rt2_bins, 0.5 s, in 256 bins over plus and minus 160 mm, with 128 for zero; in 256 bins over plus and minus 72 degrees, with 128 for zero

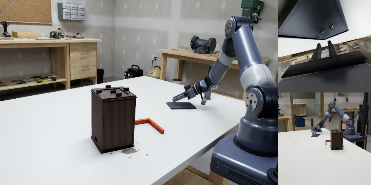R 564 -199 35, 73 42 -54, -49 87 1, 24. Base. Camera -118 867 436, 64 -71 -29, -73 -68 6

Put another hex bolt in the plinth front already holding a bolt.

0 130 129 124 128 127 129 232 128 128 128
